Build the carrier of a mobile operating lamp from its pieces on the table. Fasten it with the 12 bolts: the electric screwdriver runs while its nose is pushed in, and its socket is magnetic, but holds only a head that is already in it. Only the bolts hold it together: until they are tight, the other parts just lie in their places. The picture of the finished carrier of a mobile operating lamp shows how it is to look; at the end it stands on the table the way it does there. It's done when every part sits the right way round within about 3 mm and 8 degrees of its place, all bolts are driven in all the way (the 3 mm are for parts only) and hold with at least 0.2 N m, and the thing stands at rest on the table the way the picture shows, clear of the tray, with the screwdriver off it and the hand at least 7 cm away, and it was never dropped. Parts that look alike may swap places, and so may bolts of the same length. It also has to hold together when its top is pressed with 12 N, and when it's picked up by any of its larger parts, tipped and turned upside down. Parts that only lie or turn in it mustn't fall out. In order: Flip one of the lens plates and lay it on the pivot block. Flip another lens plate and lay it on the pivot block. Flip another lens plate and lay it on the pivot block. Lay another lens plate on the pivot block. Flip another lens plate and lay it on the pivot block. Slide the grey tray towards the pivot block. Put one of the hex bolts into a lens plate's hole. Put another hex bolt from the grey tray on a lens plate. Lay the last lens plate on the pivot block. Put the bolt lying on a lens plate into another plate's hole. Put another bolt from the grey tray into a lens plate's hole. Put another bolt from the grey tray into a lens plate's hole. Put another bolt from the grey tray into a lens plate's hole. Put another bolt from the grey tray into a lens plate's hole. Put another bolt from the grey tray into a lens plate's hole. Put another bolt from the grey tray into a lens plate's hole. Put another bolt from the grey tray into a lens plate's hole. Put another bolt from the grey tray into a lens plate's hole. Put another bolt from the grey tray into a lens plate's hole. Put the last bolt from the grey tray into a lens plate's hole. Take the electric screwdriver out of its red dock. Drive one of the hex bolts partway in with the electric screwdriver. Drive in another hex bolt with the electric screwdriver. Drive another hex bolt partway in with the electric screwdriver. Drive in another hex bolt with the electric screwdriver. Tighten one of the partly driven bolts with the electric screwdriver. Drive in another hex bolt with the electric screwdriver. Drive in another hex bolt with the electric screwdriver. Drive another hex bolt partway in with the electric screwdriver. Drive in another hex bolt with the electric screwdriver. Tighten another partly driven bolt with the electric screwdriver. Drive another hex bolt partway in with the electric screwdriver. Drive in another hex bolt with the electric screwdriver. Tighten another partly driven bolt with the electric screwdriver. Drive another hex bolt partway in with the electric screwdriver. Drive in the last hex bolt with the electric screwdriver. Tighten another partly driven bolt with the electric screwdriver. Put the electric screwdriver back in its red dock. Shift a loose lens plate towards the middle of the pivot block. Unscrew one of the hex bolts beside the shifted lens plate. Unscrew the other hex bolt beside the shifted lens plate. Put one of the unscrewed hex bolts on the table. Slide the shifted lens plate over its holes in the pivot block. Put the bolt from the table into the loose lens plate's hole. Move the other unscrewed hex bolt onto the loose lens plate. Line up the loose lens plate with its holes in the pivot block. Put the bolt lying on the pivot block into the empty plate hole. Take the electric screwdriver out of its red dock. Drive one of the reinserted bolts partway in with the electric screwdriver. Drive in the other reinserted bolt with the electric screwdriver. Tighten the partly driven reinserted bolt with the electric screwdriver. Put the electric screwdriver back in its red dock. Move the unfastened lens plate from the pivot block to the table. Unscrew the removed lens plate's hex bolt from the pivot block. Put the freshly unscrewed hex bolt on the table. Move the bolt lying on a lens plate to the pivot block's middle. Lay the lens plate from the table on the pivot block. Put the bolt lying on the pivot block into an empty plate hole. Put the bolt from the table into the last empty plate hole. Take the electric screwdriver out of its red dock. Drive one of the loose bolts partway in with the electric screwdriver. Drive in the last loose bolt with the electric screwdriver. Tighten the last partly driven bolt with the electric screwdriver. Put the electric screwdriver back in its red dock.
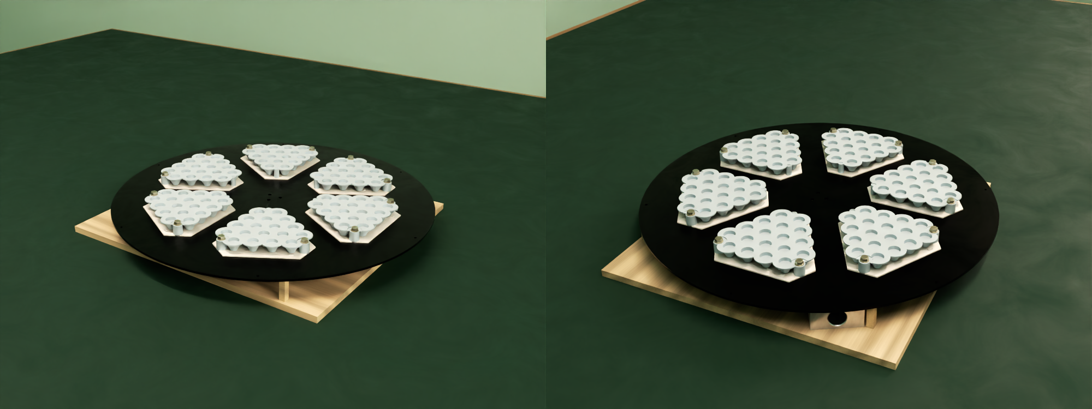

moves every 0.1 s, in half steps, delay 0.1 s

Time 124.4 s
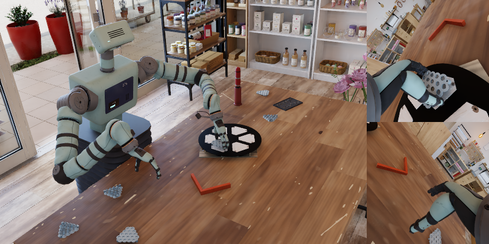C529 R450716544502600500589498454081t512490603i518588605m503590605e368715548 L530741624504600502462500592067t513502604i518421605m503422606e511695720

L496506501499502499500
L499506501
L499508501t500496500
L499508501
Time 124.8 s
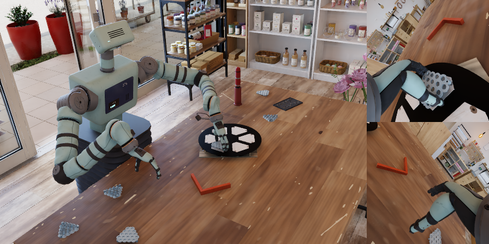C529 R450716544502600500589498454081t512490603i518588605m503590605e368715548 L530743624504600501463501593068t512502605i518421605m503422606e510696720

L499506501t501496500
L499496501
hold
hold
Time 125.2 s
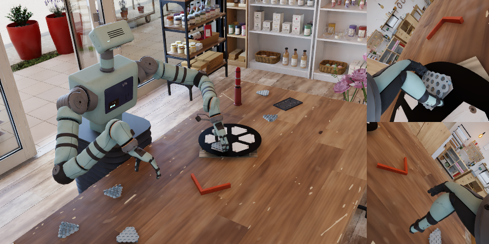C529 R450716544502600500589498454081t512490603i518588605m503590605e368715548 L530744624505600501463501593068t512502604i518421605m503422606e510697720

hold
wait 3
Lt500497501
Lt500499500i500501500
Lt500501500i500499500m500499500
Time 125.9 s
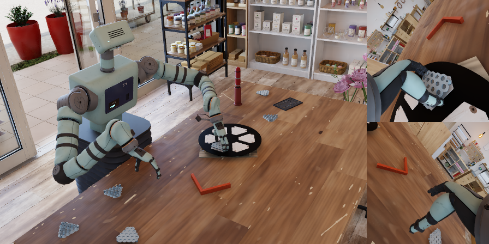C529 R450716544502600500589498454081t512490603i518588605m503590605e368715548 L530744624504600501463501593068t512502604i518421605m503422606e510697720

Lt500501500m500498500
Lt500502500i500498500m500497500
Lt500502500i500497500m500497500
Lt500505500i500494500m500495500
